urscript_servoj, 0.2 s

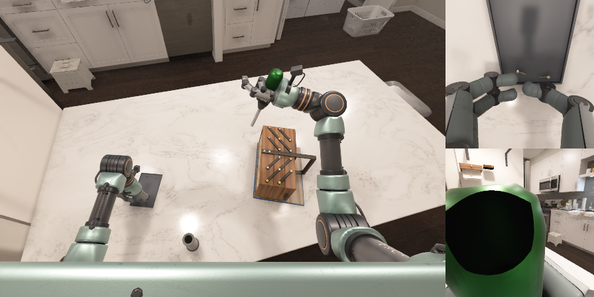R joints 20 7 97 98 -70 25, 571 -55 452, 29 95 15, 96 -29 2, 0, tips 0 6 136, 12 -31 59, -12 -31 61. L joints -1 15 95 10 -99 79, 387 344 29, -11 9 -99, -21 -98 -6, 5, tips 0 12 129, 12 -11 130, -12 -10 131. Torso joints 796. Base. Head 0 56. Camera 125 0 785, 56 0 -83, 0 -100 0
servoj([0.3536, 0.1269, 1.7012, 1.7020, -1.2249, 0.4376]) # right
rq_move(255) # right
set_thumb([0.000, 0.006, 0.136]) # right
set_index([0.012, -0.031, 0.059]) # right
set_middle([-0.012, -0.031, 0.061]) # right
servoj([-0.0256, 0.2671, 1.6500, 0.1789, -1.7280, 1.3735]) # left
rq_move(244) # left
set_thumb([0.000, 0.012, 0.129]) # left
set_index([0.012, -0.011, 0.130]) # left
set_middle([-0.012, -0.010, 0.131]) # left
set_torso([0.796])
set_base([0.000, 0.000, 0.0000])
set_head([0.0009, 0.9769])

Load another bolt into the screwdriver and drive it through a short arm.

servoj([0.3553, 0.1283, 1.7062, 1.6940, -1.2276, 0.4472]) # right
set_thumb([0.000, 0.014, 0.133]) # right
set_index([0.009, 0.011, 0.020]) # right
set_middle([-0.009, 0.011, 0.020]) # right
servoj([-0.0076, 0.2644, 1.6255, 0.1893, -1.7521, 1.6212]) # left
rq_move(245) # left
set_index([0.012, -0.010, 0.131]) # left
set_base([0.000, 0.000, -0.0001])
set_head([0.0010, 0.9786])
